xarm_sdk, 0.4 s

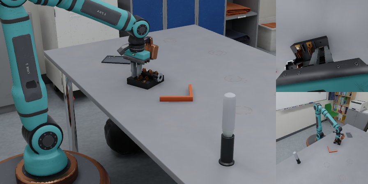R 451 -224 33, 1 7 -100, 15 99 7, 16. Base. Camera -1161 -1178 764, 79 47 -40, 49 -87 -3
arm.set_servo_cartesian([450.7, -223.8, 33.0, 176.1, -0.2, 171.3])
arm.set_gripper_position(126)
base.move(0.0, 0.0, 0.0)

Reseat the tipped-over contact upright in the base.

arm.set_servo_cartesian([450.6, -224.6, 30.8, 176.1, -0.2, 171.3])
arm.set_gripper_position(127)
